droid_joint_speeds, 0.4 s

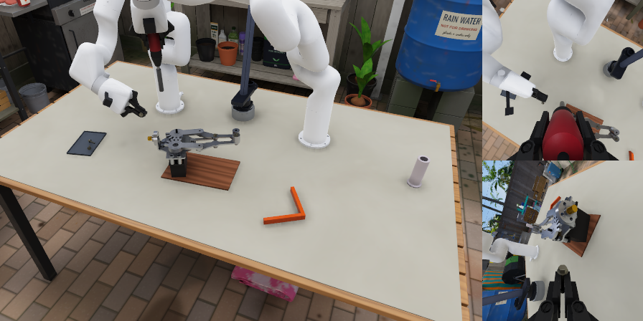R joints -2 -7 -26 151 51 80 -83, 348 -270 160, 1 90 -45, 42 -41 -81, 5. L joints 34 30 37 51 4 101 98, 316 -183 423, -32 -19 -93, -52 86 1, 37. Camera 1285 499 881, -72 -28 -64, -37 93 0

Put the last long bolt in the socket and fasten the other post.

[0.05, 0.01, -0.04, 0.12, 0.17, 0.17, -1.08, 1.00, 0.00, 0.00, 0.00, 0.00, 0.00, 0.00, 0.00, 0.69]
